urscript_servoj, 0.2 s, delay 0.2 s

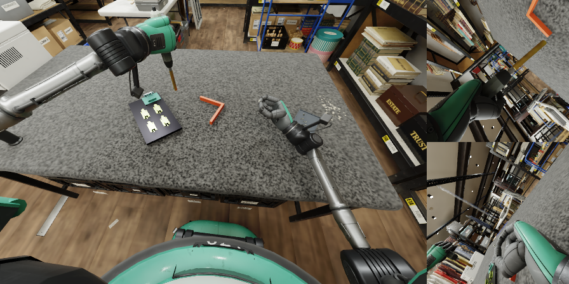R joints 14 20 -11 89 127 -38 -6, 553 -96 152, 9 97 22, 99 -10 3, 0, tips 18 41 106, 19 53 107, 7 45 63, -10 43 56, -22 41 51. L joints 62 62 -52 120 13 -45 -32, 631 228 325, 90 44 -6, -42 89 16, 0, tips 35 -64 103, 20 -39 66, 5 -38 67, -9 -33 63, -21 -31 61. Torso joints 231. Base. Camera 136 9 509, 55 7 -83, 10 -99 -1
servoj([0.2404, 0.3512, -0.1875, 1.5449, 2.2252, -0.6679, -0.1117]) # right
rq_move(255) # right
set_thumb([0.018, 0.041, 0.106]) # right
set_index([0.019, 0.053, 0.107]) # right
set_middle([0.007, 0.045, 0.063]) # right
set_ring([-0.010, 0.043, 0.056]) # right
set_little([-0.022, 0.041, 0.051]) # right
servoj([1.0785, 1.0750, -0.9163, 2.0889, 0.2270, -0.7903, -0.5571]) # left
rq_move(255) # left
set_thumb([0.035, -0.064, 0.103]) # left
set_index([0.020, -0.039, 0.066]) # left
set_middle([0.005, -0.038, 0.067]) # left
set_ring([-0.009, -0.033, 0.063]) # left
set_little([-0.021, -0.031, 0.061]) # left
set_torso([0.231])
set_base([0.000, 0.000, 0.0000])

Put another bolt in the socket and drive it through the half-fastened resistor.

servoj([0.2844, 0.2950, -0.2345, 1.5069, 2.2213, -0.6952, -0.1140]) # right
set_thumb([0.019, 0.044, 0.104]) # right
set_index([0.019, 0.050, 0.105]) # right
set_ring([-0.010, 0.043, 0.057]) # right
set_little([-0.021, 0.041, 0.052]) # right
servoj([1.1998, 0.9000, -0.9891, 2.0894, 0.3145, -0.8303, -0.6545]) # left
set_thumb([0.034, -0.065, 0.102]) # left
set_index([0.021, -0.047, 0.057]) # left
set_middle([0.005, -0.045, 0.058]) # left
set_ring([-0.010, -0.041, 0.053]) # left
set_little([-0.022, -0.039, 0.048]) # left
set_base([0.000, 0.000, 0.0003])
